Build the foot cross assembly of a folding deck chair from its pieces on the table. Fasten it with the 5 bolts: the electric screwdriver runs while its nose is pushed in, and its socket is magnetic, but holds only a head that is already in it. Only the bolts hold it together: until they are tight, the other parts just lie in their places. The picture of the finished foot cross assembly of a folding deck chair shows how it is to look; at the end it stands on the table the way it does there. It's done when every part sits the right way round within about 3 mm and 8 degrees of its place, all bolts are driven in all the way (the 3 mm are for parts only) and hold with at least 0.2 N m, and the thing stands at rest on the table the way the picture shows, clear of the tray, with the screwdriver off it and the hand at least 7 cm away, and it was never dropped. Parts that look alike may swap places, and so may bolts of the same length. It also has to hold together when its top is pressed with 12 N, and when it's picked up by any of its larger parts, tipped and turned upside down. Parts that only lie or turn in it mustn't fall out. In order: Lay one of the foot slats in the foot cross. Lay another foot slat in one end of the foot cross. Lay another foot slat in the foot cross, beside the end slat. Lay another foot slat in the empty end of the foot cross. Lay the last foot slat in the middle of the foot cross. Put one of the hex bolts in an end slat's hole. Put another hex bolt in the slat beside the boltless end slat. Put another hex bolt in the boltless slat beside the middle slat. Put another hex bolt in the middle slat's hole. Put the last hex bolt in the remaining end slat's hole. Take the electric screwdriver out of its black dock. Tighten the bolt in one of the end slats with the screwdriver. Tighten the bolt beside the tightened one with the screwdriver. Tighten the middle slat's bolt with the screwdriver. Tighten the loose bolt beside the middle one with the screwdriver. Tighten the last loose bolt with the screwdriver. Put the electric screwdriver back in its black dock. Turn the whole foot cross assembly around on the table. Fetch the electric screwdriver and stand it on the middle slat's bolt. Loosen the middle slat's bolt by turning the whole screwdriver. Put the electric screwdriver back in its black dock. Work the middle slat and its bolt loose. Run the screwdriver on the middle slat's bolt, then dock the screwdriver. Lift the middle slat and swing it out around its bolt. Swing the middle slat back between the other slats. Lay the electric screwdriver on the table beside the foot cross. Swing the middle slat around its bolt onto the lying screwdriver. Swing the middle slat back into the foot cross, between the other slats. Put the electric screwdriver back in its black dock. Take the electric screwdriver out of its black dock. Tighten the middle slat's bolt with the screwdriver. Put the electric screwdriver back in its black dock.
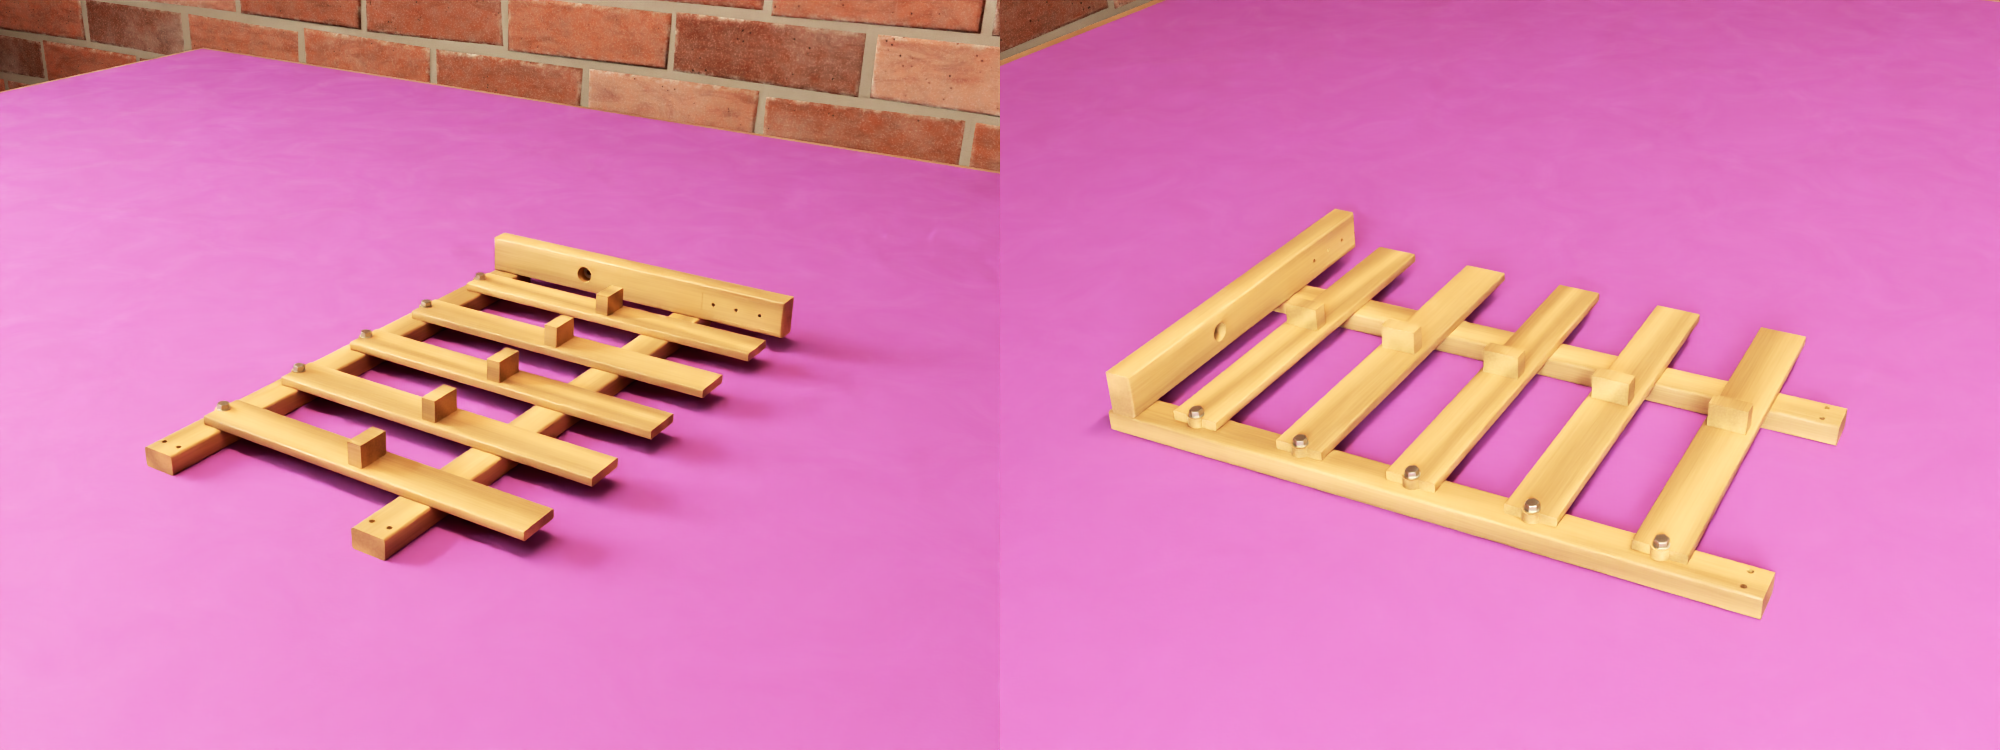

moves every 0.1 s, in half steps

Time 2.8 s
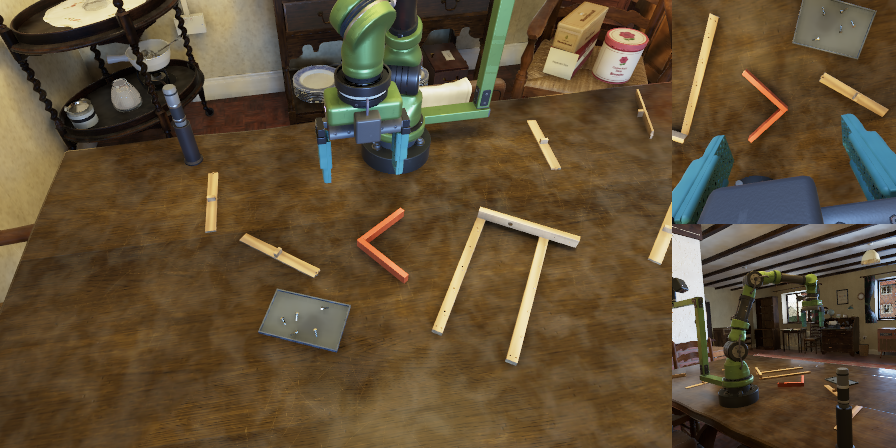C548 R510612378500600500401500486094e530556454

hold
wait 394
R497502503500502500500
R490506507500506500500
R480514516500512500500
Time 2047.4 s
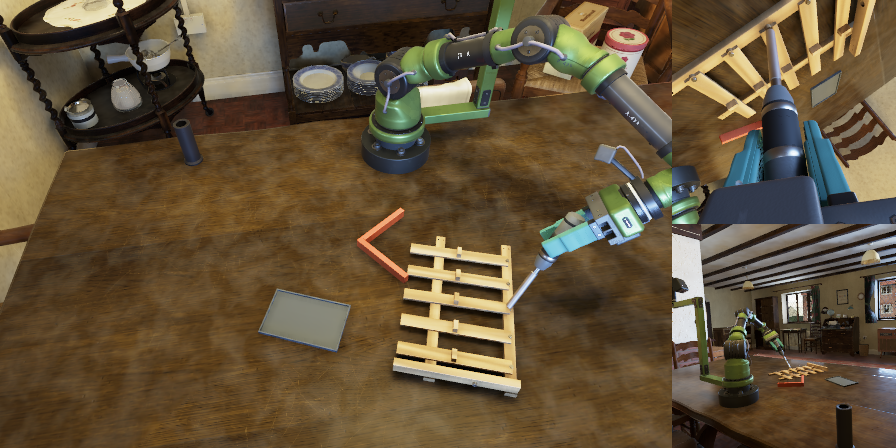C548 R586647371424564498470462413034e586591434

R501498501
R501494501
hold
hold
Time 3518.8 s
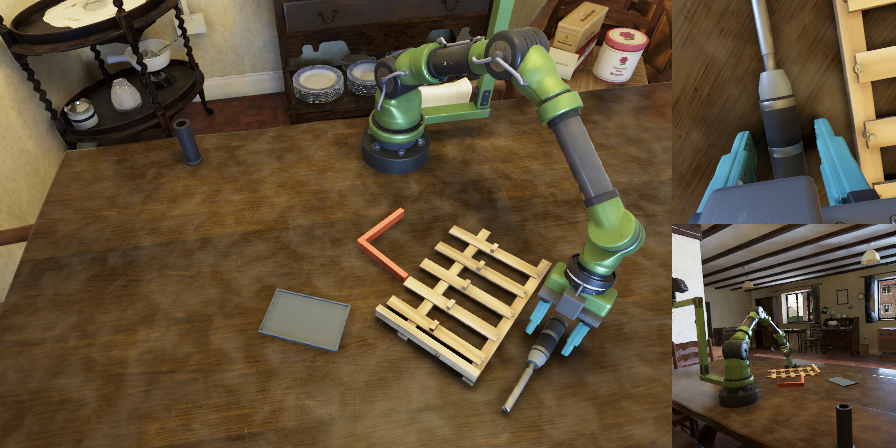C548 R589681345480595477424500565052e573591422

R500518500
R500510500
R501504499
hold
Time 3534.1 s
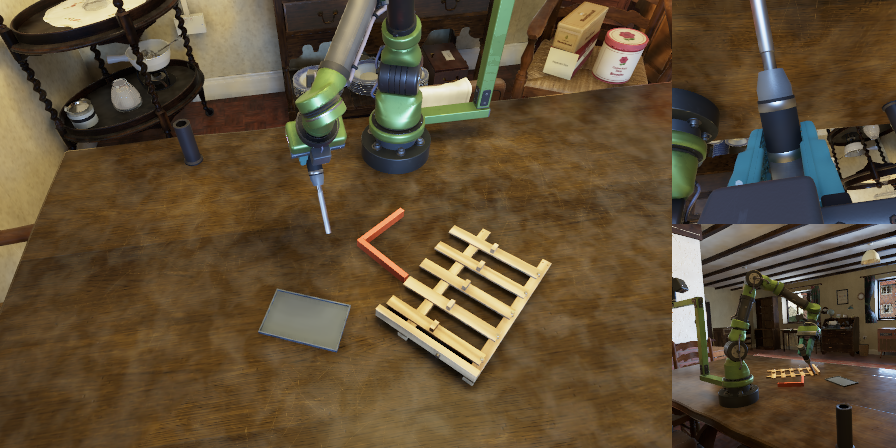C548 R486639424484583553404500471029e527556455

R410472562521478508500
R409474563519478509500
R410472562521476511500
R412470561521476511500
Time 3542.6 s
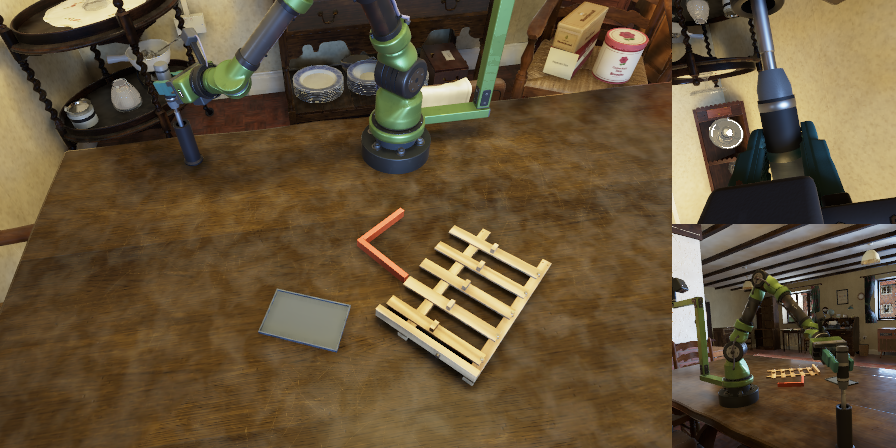C548 R405632477420531551447500415029e509560456

R500548500
R501544499
R501538499
R501532501
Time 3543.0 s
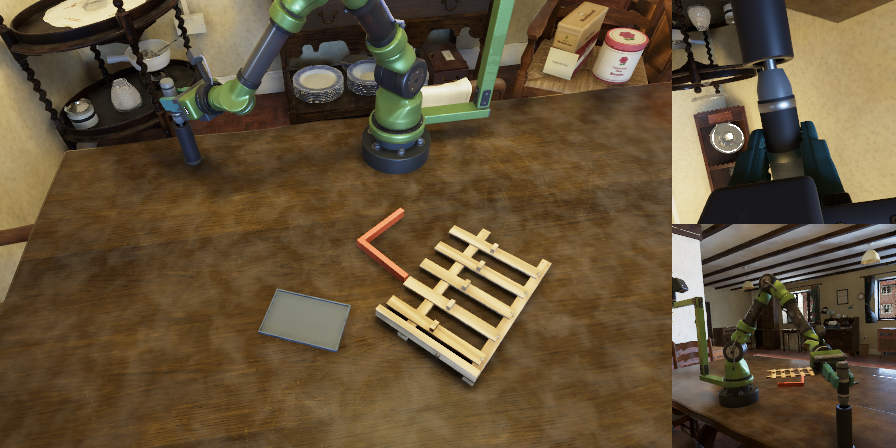C548 R406641477420531551447500415029e503564451

R501522501
R501514501
R501508501
hold
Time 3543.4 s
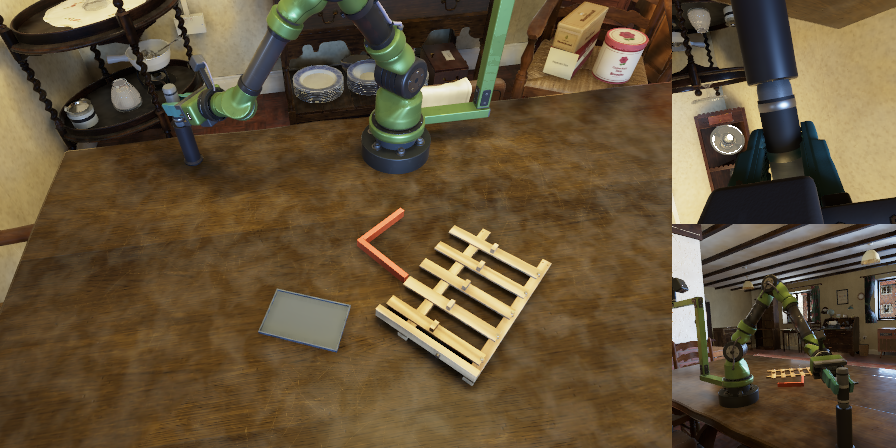C548 R406644477419531550447500415029e501566449

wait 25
R501500501500500500516
hold
hold
hold
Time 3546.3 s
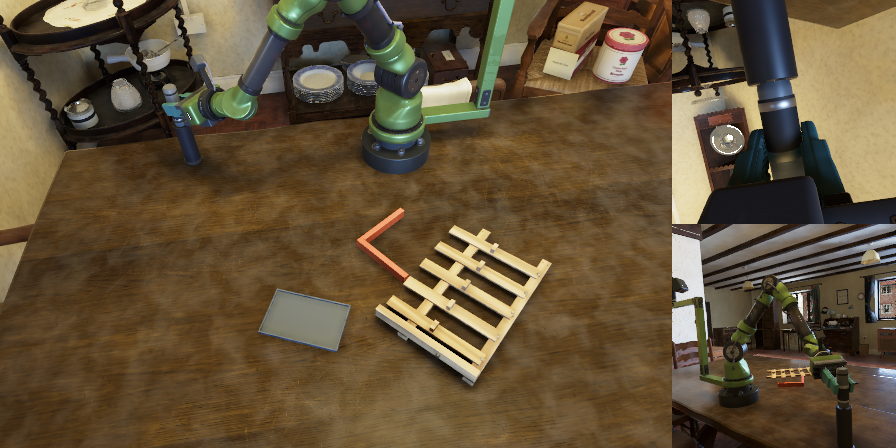C548 R406644477419531550447500415037e501566449

hold
hold
R499500499500500500507
hold
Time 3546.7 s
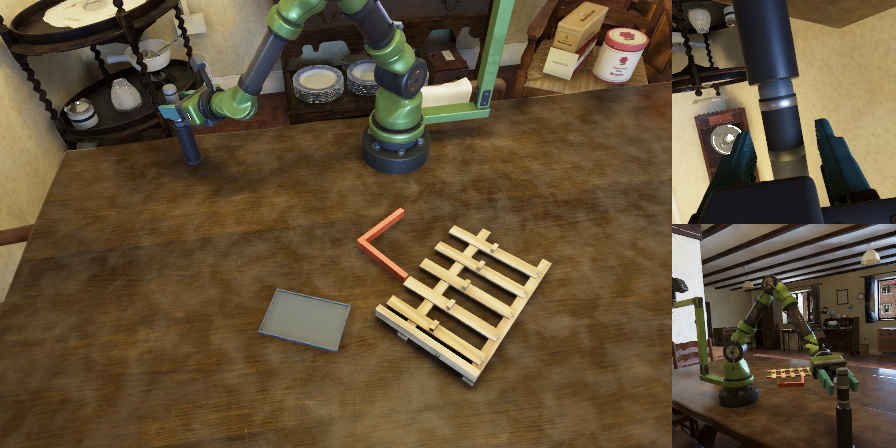C548 R406644477419531550447500415052e501566449

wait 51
R500498500
R500492500
R500474500
R500454500
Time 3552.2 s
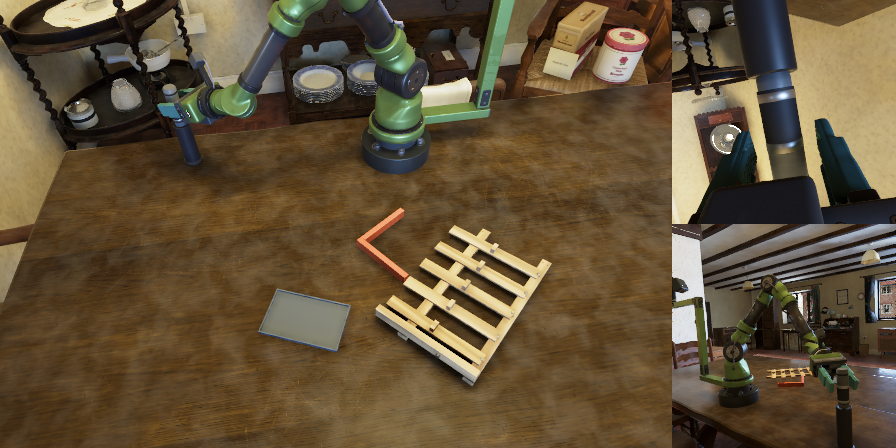C548 R406642477419531550447500415052e503565450

R500440500500502497500
R501436501497504494500
R500442503493510490500
R501454504489516485500
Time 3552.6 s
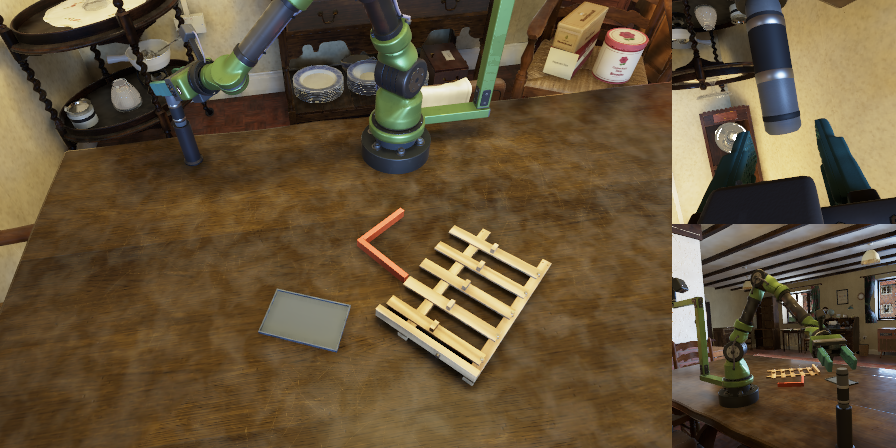C548 R406628478423536553443500418052e510559457

R501472504485518481500
R501488504482520478500
R501500504481522477500e487506495
R501508504480522478500
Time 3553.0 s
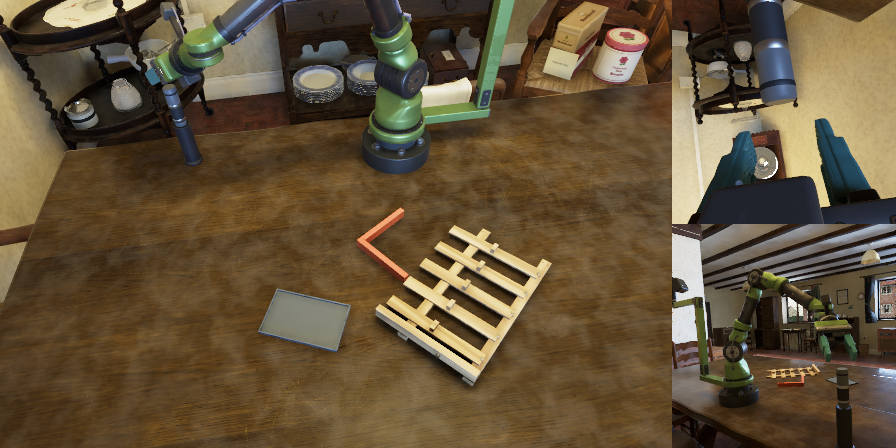C548 R406625478439554558431500427052e510559458

R501508501478520479500e479512484
R503508500478520479500e478516479
R501508499477522481500e474516481
R501508501475522482500e469518485
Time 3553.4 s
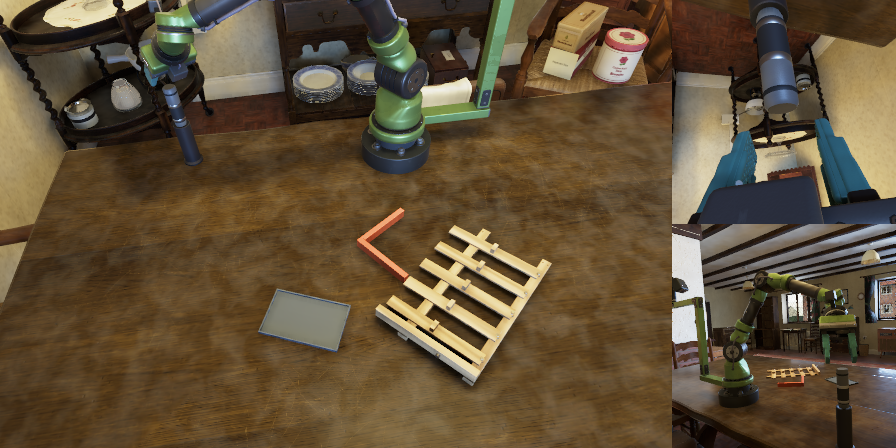C548 R406626479455570556422500438052e505562455

R503506500475520482500e471520486
R503504500474522484500e468522489
R501504499475522485500e466524490
R501506499474522486500e465524492
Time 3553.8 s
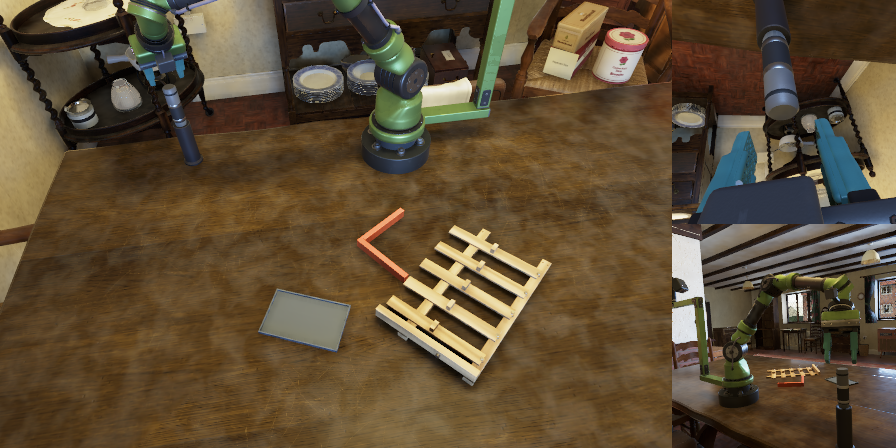C548 R407627478476586545411500454052e498567452

R500514497475520488500e465524495
R499522496478518491500e468524497
R500534500482514492500e473522495
R500548500487510495500e479520489
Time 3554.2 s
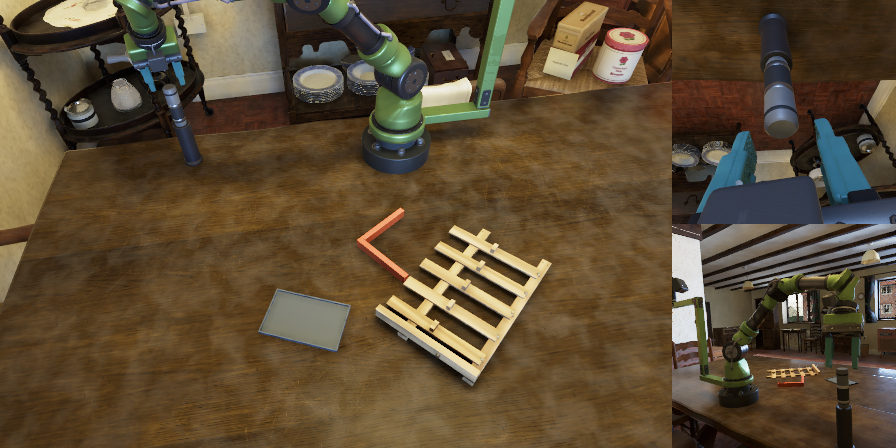C548 R407632478489594532406500466052e490572451

R500554500493506498500e486520483
R500550500e489520477
R500546500e491522476
R500540500500500500500e491522476
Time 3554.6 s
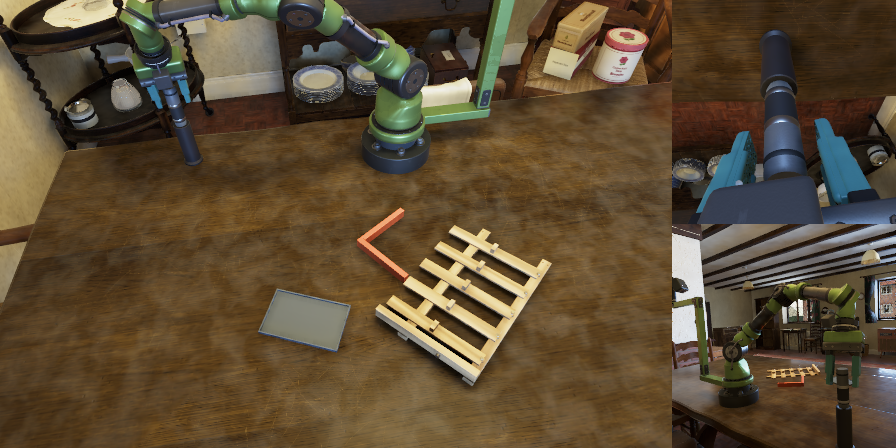C548 R407644478490595529405500469052e488577446

R500530500
R500522500
R500514500
R500508500
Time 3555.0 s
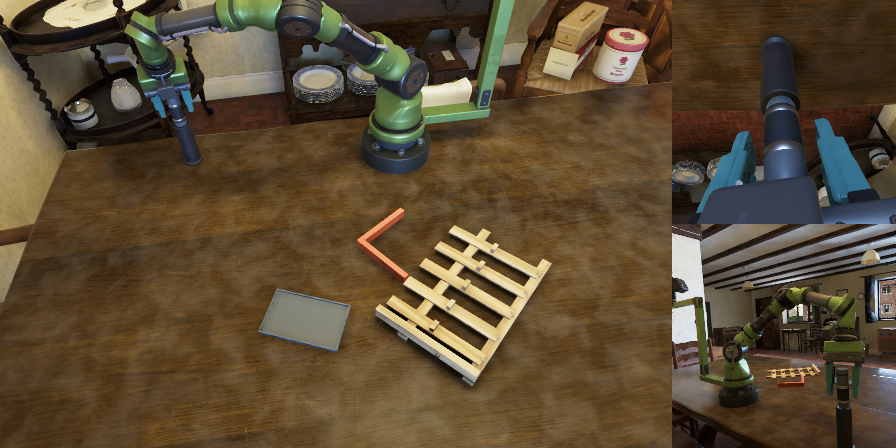C548 R407649478490595529405500469052e487579444

hold
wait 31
R500500500500500500460
R500500500500500500460
R500500500500500500460
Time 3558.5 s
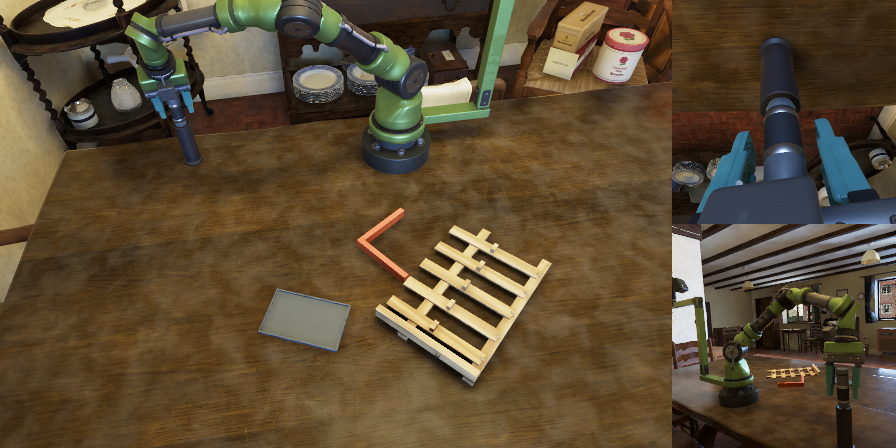C548 R407649478490595529405500469052e487579444

hold
R500500500500500500460
R500500500500500500466
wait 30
R500496500
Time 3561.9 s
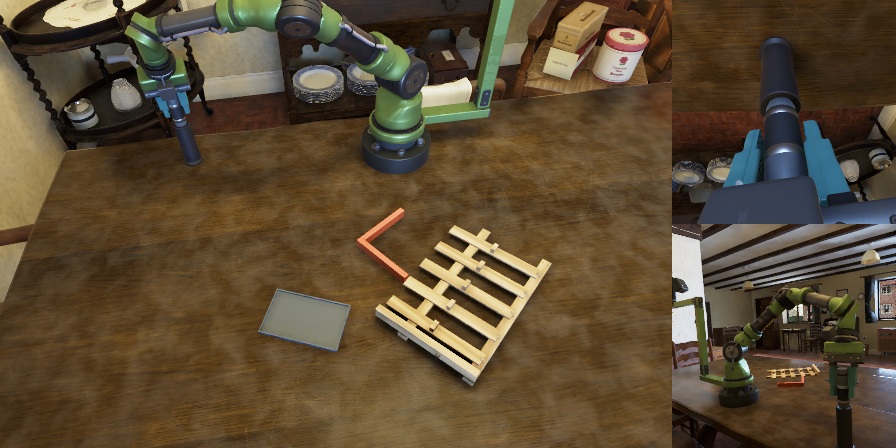C548 R407649478490595529405500469034e487579444

R500488500
R500466500
R500446500
R501430501
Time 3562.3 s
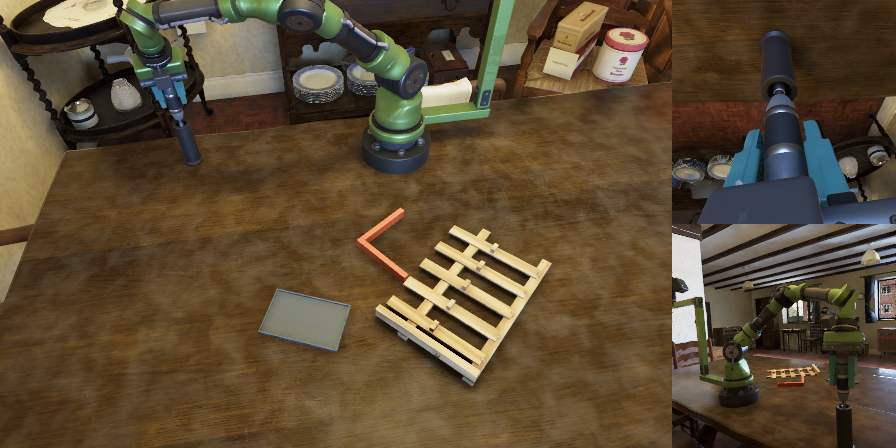C548 R407641478490595529405500469034e488577445

R501422501e510486510
R500424500
R500432497
R503444494
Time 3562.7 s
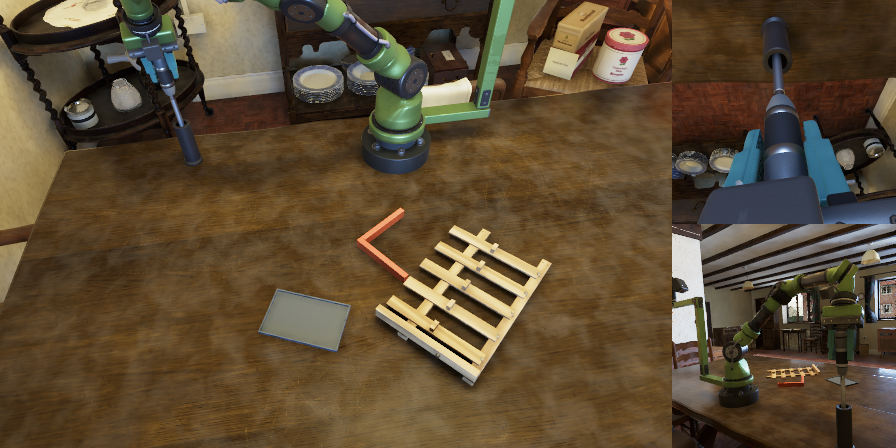C548 R407625478490595529405500469034e489575448

R509458486500496500500
R518478467500492500500
R530494447500488500500
R544502429500484500500
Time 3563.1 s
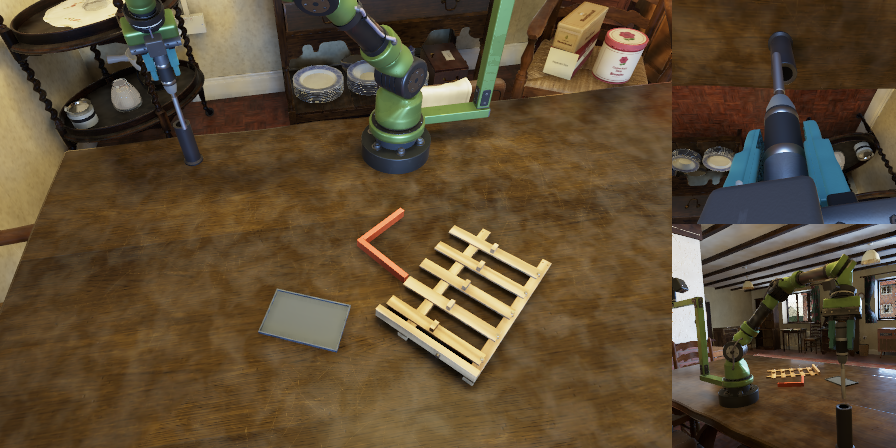C548 R412621469488595528407500462034e495571447

R552506418500480500500e566474474
R558506416500478500500
R561504416499480499500
R562504414499480499500
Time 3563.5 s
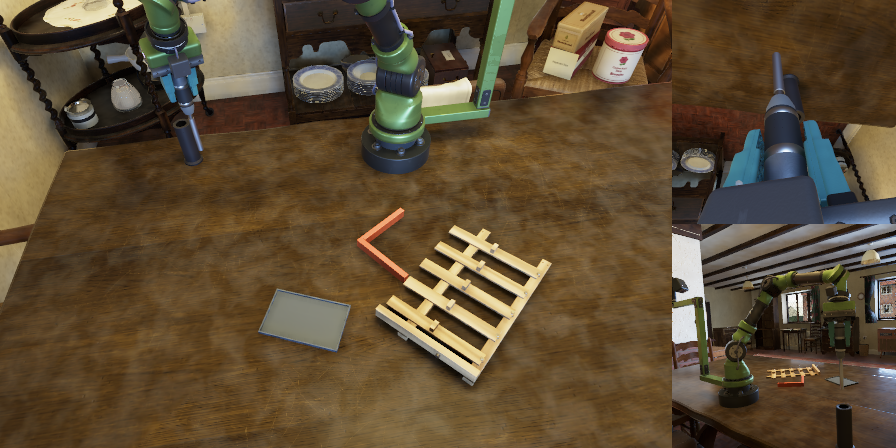C548 R425622450484595526415499448034e510565443

R562504414500478500500
R564502419501478499500
R565502423500478497500e551486507
R571506423499478499500
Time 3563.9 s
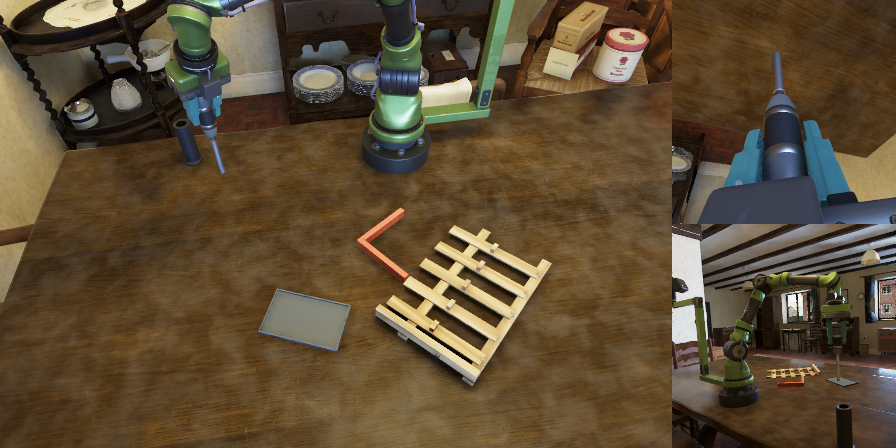C548 R440623432480595523425500434034e523561445

R573508423500478500500
R575508425500478500500
R575506428499478499500
R576506429499478499500
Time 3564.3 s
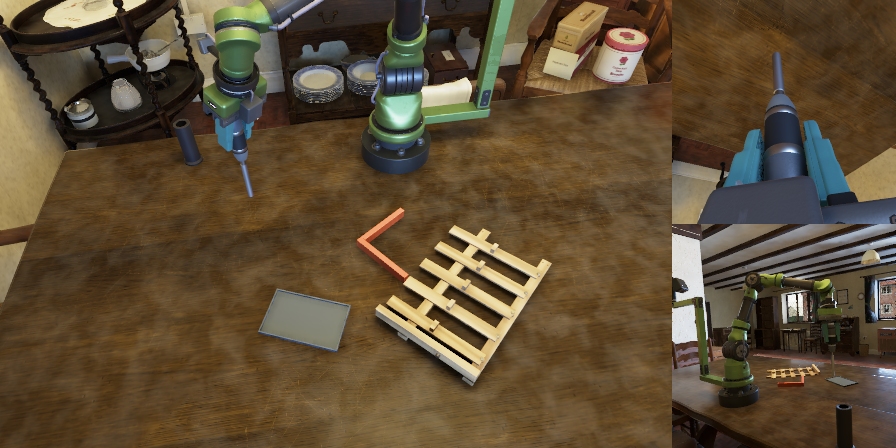C548 R456625415476595519437499422034e532558449

R578506428500478500500
R579506432501476499500e528498504
R580506436501476499500
R581508438500478500500
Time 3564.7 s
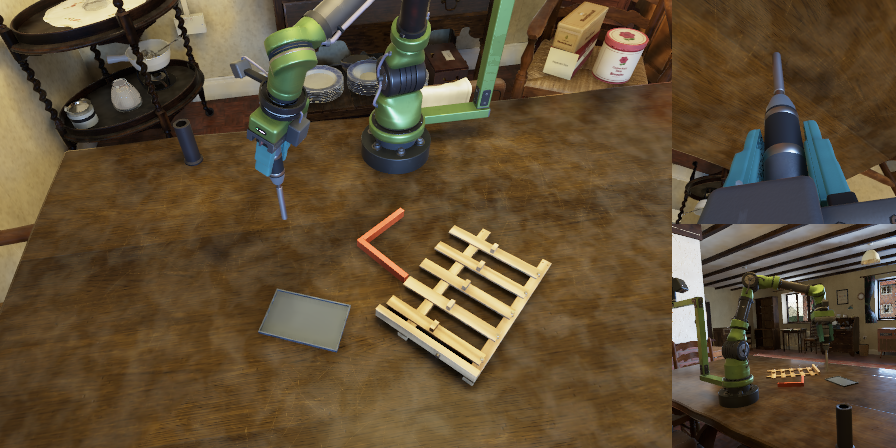C548 R474627401473595515453500412034e538557451

R584508441499478499500
R587506444499476499500
R588504445500478500500
R591504445500478500500
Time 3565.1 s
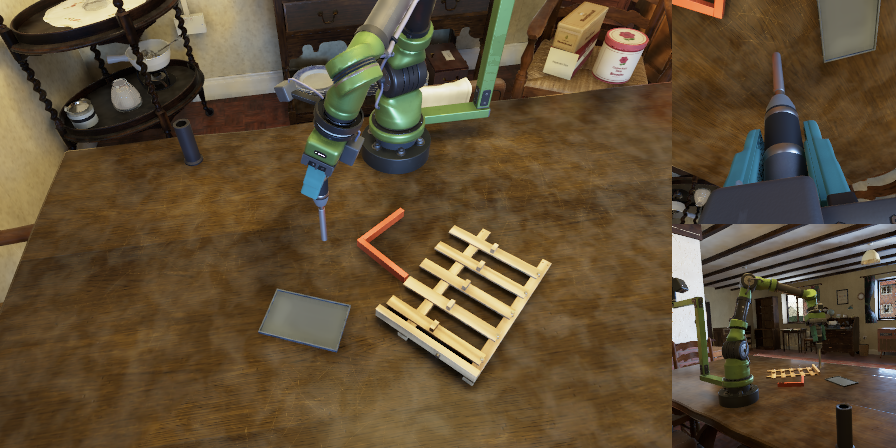C548 R491628389471595510466500406034e542557452

R591506448500478500500
R592506452500476500500
R592506455500476500500e533510488
R591506454499478499500
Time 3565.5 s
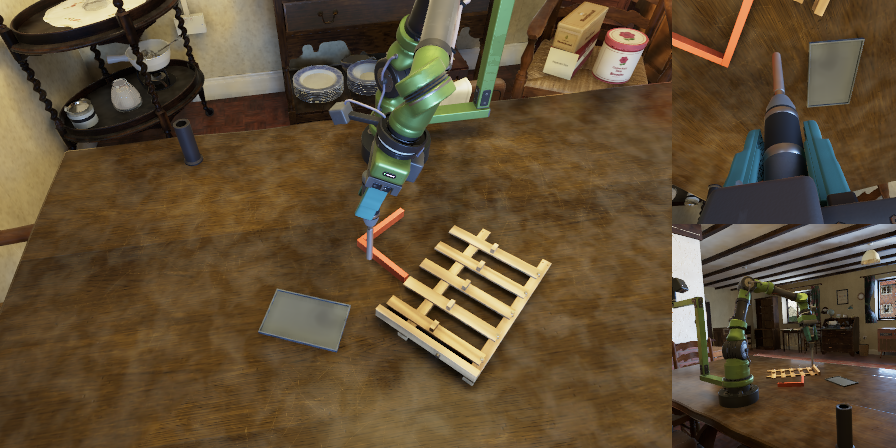C548 R514630377469595504486500401034e548559449

R592506452499478499500
R598504455500478500500
R602502460500478500500
R603502464500478500500
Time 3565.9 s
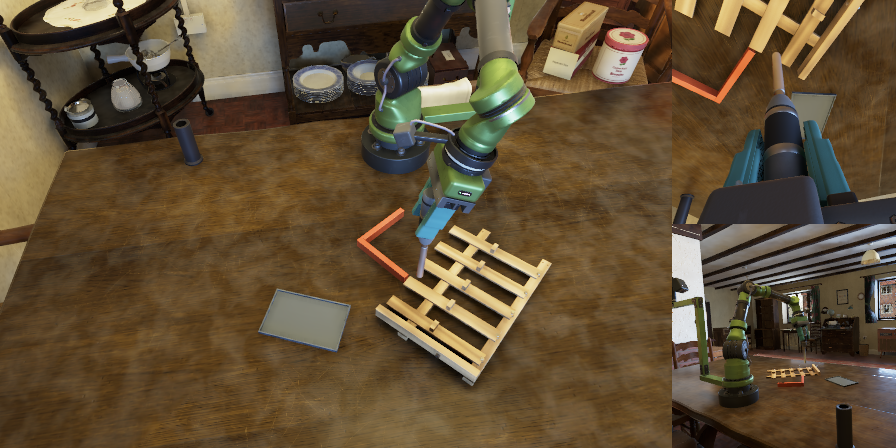C548 R536631368469595499503500400034e555562445

R603504467500478500500
R602506468499478499500
R600508472499478499500
R597516475500478500500e540528482
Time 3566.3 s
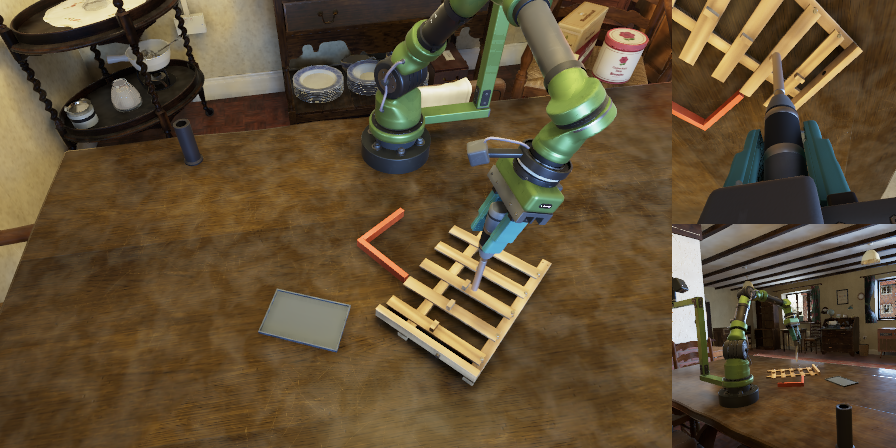C548 R559633361470595494520500402034e563567442

R591524478500480500500
R573532484500486500500
R553534489500490500500
R531530493499492499500
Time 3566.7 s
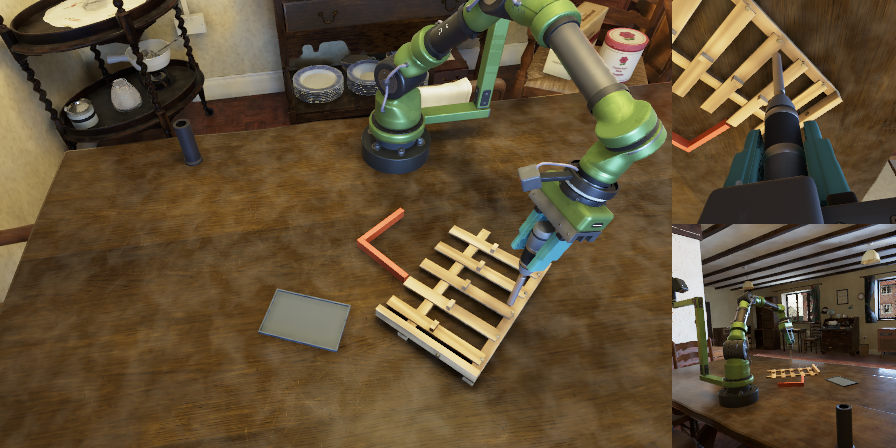C548 R572639358470595491529500404034e570573438

R517524498
R507516499
R501508499
R500502500
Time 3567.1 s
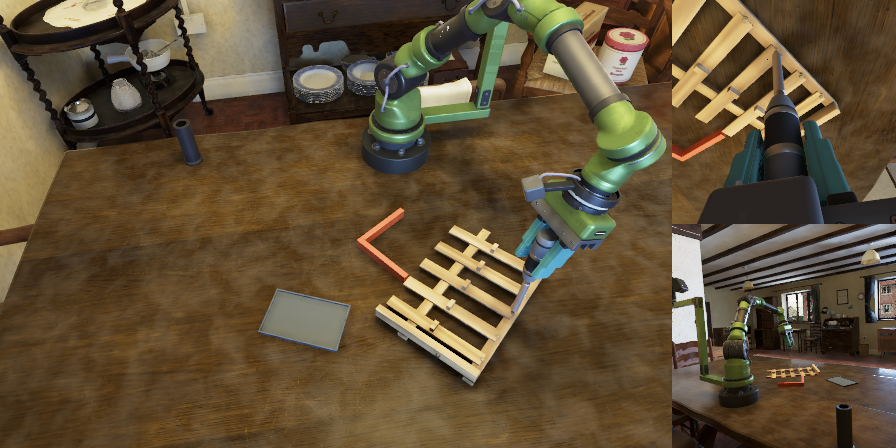C548 R575643357471595490531500405034e571574437

hold
hold
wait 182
R500500500
R499502499
